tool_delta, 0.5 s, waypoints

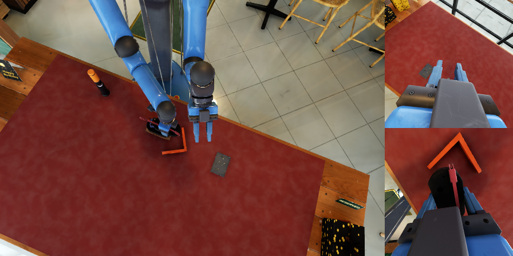R -47 1030 333, 0 100 0, -37 0 -93, 66. L 89 733 202, 8 67 -74, -99 0 -10, 33. Base. Camera 1154, 7 95 31, 100 -7 0

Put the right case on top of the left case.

R458499526500501499490 L500500499499500499500 B500500501
